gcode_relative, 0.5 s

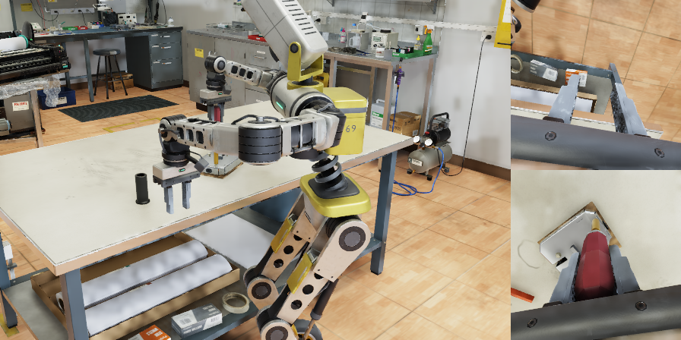R 254 -394 214, 1 1 -100, 83 56 2, 32. L 421 195 164, 1 0 -100, 86 51 1, 38. Base. Camera 454 1394 730, -18 -91 -37, -98 19 1

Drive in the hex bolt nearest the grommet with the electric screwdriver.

T1 G91 G1 X0.8 Y-0.7 Z-1.6 A0.0 B0.0 C0.0 S22.1
